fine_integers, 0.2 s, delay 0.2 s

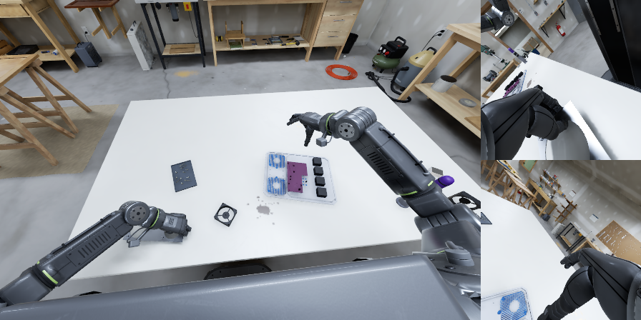R 542 -259 1006, 23 11 -97, 88 41 26, 81, tips 13 -10 103, 19 89 104, 5 89 106, -8 34 55, -18 32 50. L 304 191 773, 1 -1 -100, 16 99 -1, 0, tips 14 -40 102, 19 -47 105, 5 -44 103, -8 -36 47, -18 -35 43. Base. Head -6 54. Camera 125 -8 1449, 58 -6 -81, -10 -99 0
54185,-25917,100614,16008,25209,3287,8060,1281,-1039,10326,1920,8863,10437,544,8883,10560,-843,3425,5524,-1819,3223,4981,30366,19063,77301,2440,31165,-179,0,1391,-3965,10156,1940,-4724,10490,501,-4360,10302,-847,-3590,4668,-1815,-3539,4284,0,0,0,-1036,9419

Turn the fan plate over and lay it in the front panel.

53611,-25436,100555,15176,25195,3626,8060,1277,-974,10318,1961,8650,10509,554,8948,10559,-847,3391,5528,-1797,3230,4979,30348,18967,78952,2443,31166,-183,7,1456,-4595,9869,1882,-4352,10338,528,-4191,10201,-839,-3568,4720,-1782,-3540,4291,-4,7,0,-1038,9432
